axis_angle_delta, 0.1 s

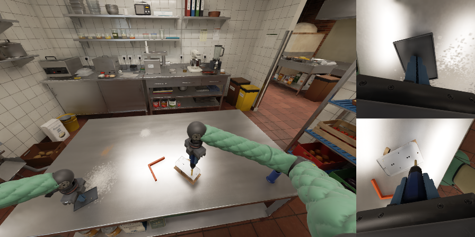R 539 -146 974, 0 -1 -100, -87 -49 1, 32. L 498 487 782, 0 0 -100, 100 0 0, 2. Camera 147 -8 1537, 81 -11 -58, -13 -99 0

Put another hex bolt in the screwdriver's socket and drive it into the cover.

right position: 0.1 0.4 1.7; rotation: 0.63 -0.02 0.77 2.3; gripper: 2.2
left position: 0.8 -1.4 2.5; rotation: -1.00 0.04 0.01 2.4; gripper: 0.0
